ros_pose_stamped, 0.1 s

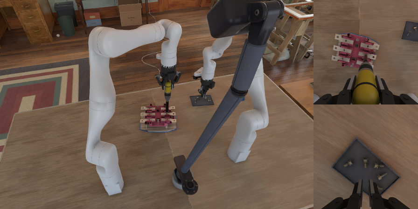R 490 -318 70, 0 0 -100, 53 -85 0, 11. L 386 -33 286, 0 0 -100, 0 -100 0, 36. Camera -408 223 989, 68 -17 -71, -25 -97 -1
right_pose: {position: {x: 0.4897, y: -0.3176, z: 0.0699}, orientation: {x: -0.962, y: -0.275, z: -0.002, w: 0.001}}
right_gripper: {position: 0.0110}
left_pose: {position: {x: 0.3860, y: -0.0333, z: 0.2865}, orientation: {x: 1.000, y: -0.002, z: -0.001, w: 0.000}}
left_gripper: {position: 0.0359}

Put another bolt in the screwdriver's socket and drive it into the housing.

right_pose: {position: {x: 0.5006, y: -0.3104, z: 0.0541}, orientation: {x: -0.961, y: -0.275, z: -0.001, w: -0.001}}
left_pose: {position: {x: 0.3860, y: -0.0329, z: 0.2856}, orientation: {x: 1.000, y: -0.002, z: -0.002, w: 0.000}}
left_gripper: {position: 0.0000}
